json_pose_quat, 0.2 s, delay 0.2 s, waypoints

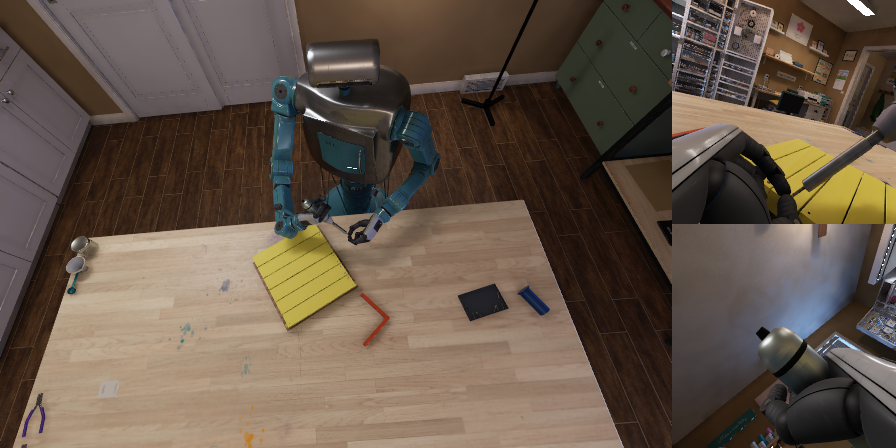R 385 70 267, -87 31 38, 47 75 47, 0, tips 35 63 103, 20 37 69, 6 36 68. L 424 156 103, 43 -78 -45, -90 -41 -15, 0, tips 18 -39 107, 19 -55 108, 7 -45 65. Base. Camera 850 386 1157, -38 -25 -89, -44 90 -6
{"right": {"position": [0.385, 0.070, 0.267], "rotation": [0.753, 0.053, -0.555, -0.349], "gripper": 0.000, "thumb": [0.035, 0.063, 0.103], "index": [0.020, 0.037, 0.069], "middle": [0.006, 0.036, 0.068]}, "left": {"position": [0.424, 0.156, 0.103], "rotation": [0.227, 0.695, -0.492, 0.472], "gripper": 0.000, "thumb": [0.018, -0.039, 0.107], "index": [0.019, -0.055, 0.108], "middle": [0.007, -0.045, 0.065]}, "base": [0.000, 0.000, 0.000]}

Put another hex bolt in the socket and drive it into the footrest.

{"right": {"position": [0.386, 0.070, 0.268], "rotation": [0.753, 0.054, -0.556, -0.348], "thumb": [0.035, 0.065, 0.102], "index": [0.022, 0.045, 0.058], "middle": [0.005, 0.046, 0.057]}, "left": {"rotation": [0.230, 0.695, -0.494, 0.468], "gripper": 0.004, "thumb": [0.018, -0.034, 0.107], "index": [0.018, -0.060, 0.108], "middle": [0.007, -0.044, 0.072]}}
